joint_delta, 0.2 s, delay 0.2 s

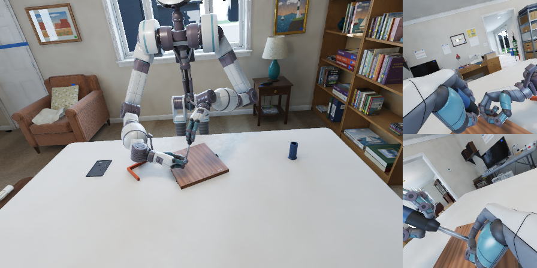R joints 28 23 -32 79 100 -57 -8, 588 23 67, -46 79 -40, 86 50 0, 0, tips 24 50 133, 28 66 135, 9 54 85. L joints 8 29 -29 129 -1 -56 48, 545 60 180, 37 -31 -88, -92 2 -39, 21, tips 21 -36 153, 34 -79 154, 9 -76 154. Torso joints 563. Base. Camera 1546 199 760, -87 -7 -49, -4 100 -9

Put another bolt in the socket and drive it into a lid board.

R498504499516495503514500t502505497i501496498m500501497 L500500500500500500500485t504469489i496520493m500510495 B500500500
